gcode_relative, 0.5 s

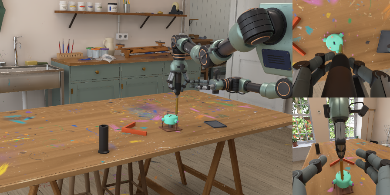R 632 -28 219, 32 95 -1, 95 -32 2, 57, tips 0 -37 145, 12 37 147, -12 37 147. L 660 61 205, 0 -1 -100, -28 -96 0, 24, tips 0 21 145, 12 -21 146, -12 -21 147. Base. Camera -747 1258 553, 80 -57 -21, -58 -82 3

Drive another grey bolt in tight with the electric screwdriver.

T1 G91 G1 X5.4 Y17.6 Z2.1 A0.6 B0.4 C0.3 S57.7
T2 G91 G1 X0.0 Y0.0 Z0.0 A0.0 B0.0 C0.0 S8.9
